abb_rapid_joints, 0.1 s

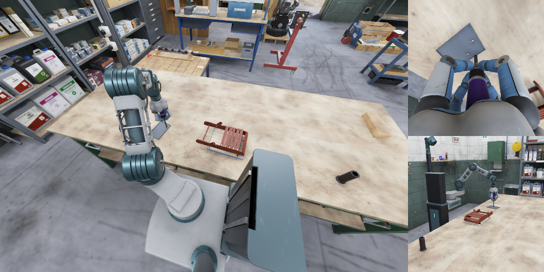R joints 18 48 32 95 1 51 113, 380 -444 122, -1 -2 -100, -100 2 1, 20, tips 0 -19 155, 19 0 155, 0 20 155, -19 0 154. Torso joints 573. Base. Head -75 54. Camera -41 92 776, 15 -57 -81, -97 -26 0
MoveAbsJ [18.5,48.3,32.0,95.3,1.3,51.5,113.1], vmax, fine, tool0;
g_MoveTo 20.1;
Set_thumb [0.0,-19.4,155.2];
Set_index [19.4,0.0,155.4];
Set_middle [0.0,19.8,155.2];
Set_ring [-19.1,0.0,154.3];
Set_torso [573.3];
Set_base [0.0,0.0,0.0];
Set_head [-75.0,54.0];

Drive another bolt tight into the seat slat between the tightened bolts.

MoveAbsJ [18.6,48.2,32.4,95.5,1.2,50.8,111.6], vmax, fine, tool0;
g_MoveTo 4.7;
Set_thumb [1.0,4.7,140.8];
Set_index [-19.4,-10.0,126.4];
Set_middle [5.0,-10.3,134.7];
Set_ring [14.9,-10.0,130.3];
Set_base [0.1,0.0,0.0];
